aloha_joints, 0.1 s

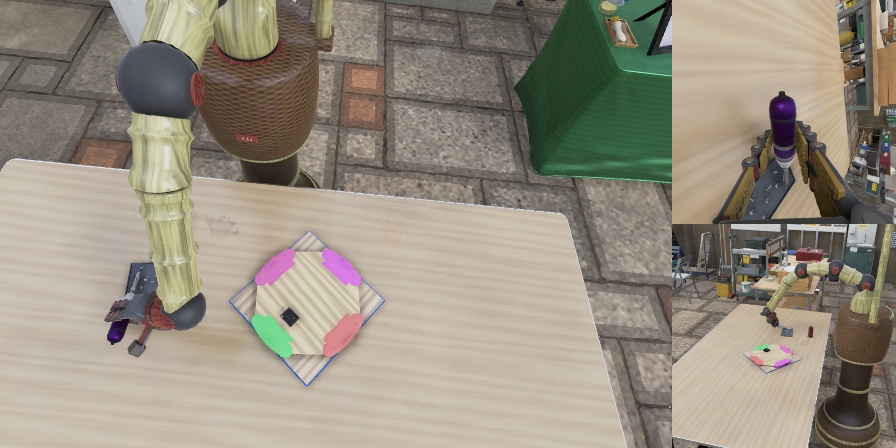R joints 1 67 20 61 -65 55 -121, 711 -220 60, -3 -74 -67, -16 -66 73, 34. Torso joints 359. Base. Camera 858 241 959, -45 4 -89, -7 99 8
[0.022, 1.178, 0.352, 1.067, -1.126, 0.958, -2.109, 0.25, 0.359, 0.000, 0.000, 0.000]

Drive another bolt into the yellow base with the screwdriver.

[0.023, 1.177, 0.357, 1.072, -1.124, 0.959, -2.101, 0.16, 0.359, 0.000, 0.000, 0.000]
